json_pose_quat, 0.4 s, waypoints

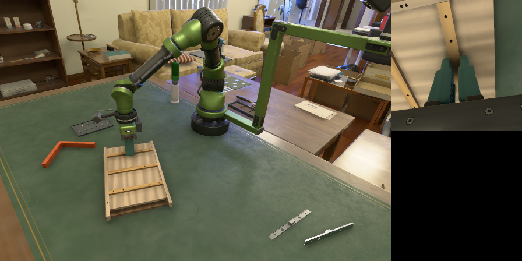R 393 -13 804, 0 0 -100, -42 -91 0, 12. Camera 721 629 1331, -60 -60 -53, -73 69 5
{"arm": {"position": [0.393, -0.013, 0.804], "rotation": [0.002, -0.977, 0.215, -0.001], "gripper": 0.012}}

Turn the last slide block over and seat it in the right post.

{"arm": {"position": [0.393, -0.013, 0.800], "rotation": [0.002, -0.977, 0.215, 0.000], "gripper": 0.001}}
